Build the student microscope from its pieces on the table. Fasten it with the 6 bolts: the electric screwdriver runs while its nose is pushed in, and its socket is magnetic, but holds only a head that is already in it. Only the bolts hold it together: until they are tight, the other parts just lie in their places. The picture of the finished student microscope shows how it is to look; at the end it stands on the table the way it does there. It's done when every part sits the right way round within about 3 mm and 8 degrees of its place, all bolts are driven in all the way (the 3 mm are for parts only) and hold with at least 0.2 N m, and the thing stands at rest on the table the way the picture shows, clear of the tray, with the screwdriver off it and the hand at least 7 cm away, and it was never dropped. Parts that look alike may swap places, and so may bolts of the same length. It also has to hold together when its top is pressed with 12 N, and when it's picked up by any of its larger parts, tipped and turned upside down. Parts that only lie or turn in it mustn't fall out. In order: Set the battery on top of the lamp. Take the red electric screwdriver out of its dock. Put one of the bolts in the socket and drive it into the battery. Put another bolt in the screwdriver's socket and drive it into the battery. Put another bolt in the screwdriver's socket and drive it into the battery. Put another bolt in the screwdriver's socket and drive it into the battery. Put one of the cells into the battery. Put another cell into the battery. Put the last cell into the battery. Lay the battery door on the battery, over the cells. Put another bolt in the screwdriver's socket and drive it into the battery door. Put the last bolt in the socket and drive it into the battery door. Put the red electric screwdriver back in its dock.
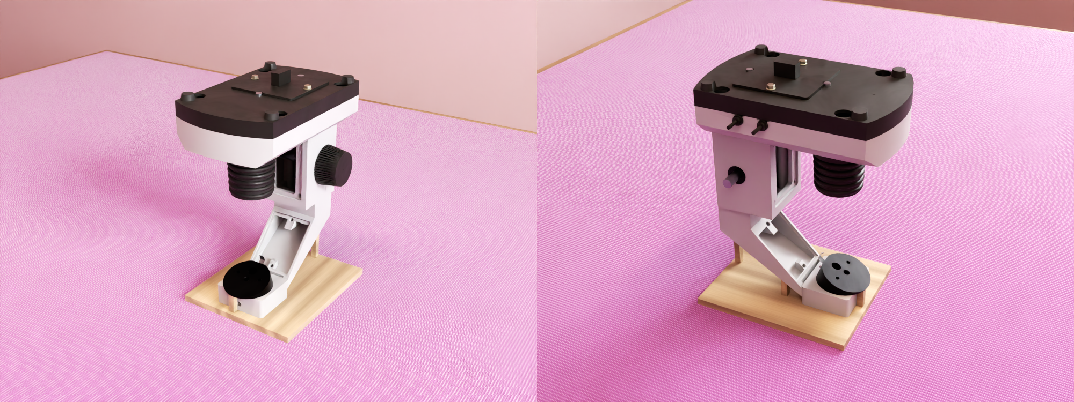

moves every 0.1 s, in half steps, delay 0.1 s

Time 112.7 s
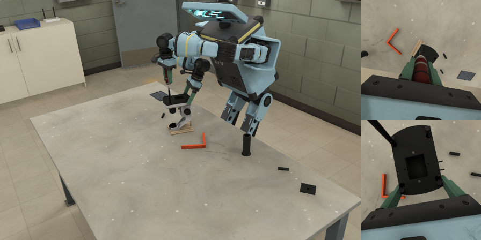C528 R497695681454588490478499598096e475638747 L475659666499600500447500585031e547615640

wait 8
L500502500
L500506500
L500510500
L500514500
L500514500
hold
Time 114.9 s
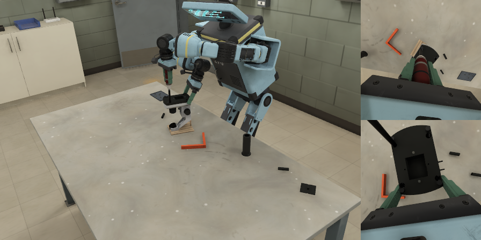C528 R497695681454588490478499598096e475638747 L475660666499600500447500585031e547616640

hold
hold
hold
L500512500
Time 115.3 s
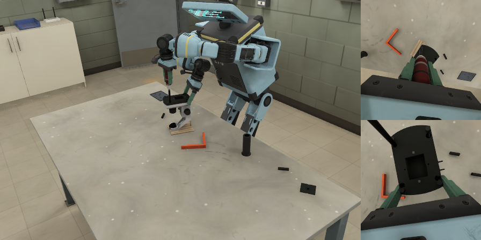C528 R497695681454588490478499598096e475638747 L475660666499600500447500585031e547616640

hold
hold
L500512500
hold
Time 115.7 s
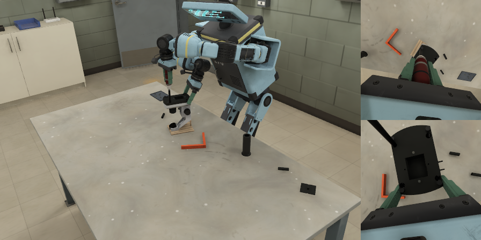C528 R497695681454588490478499598096e475638747 L475661666499600500447500585031e547616639

hold
hold
hold
hold
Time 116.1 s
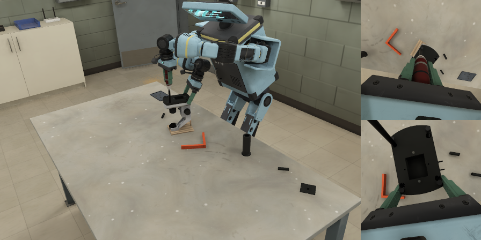C528 R497695681454588490478499598096e475638747 L475661666499600500447500585031e547616639

hold
hold
hold
hold
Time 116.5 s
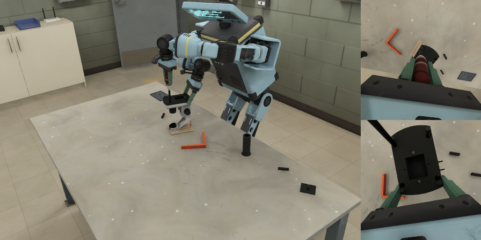C528 R497695681454588490478499598096e475638747 L475661666499600500447500585031e547616639

hold
hold
hold
hold
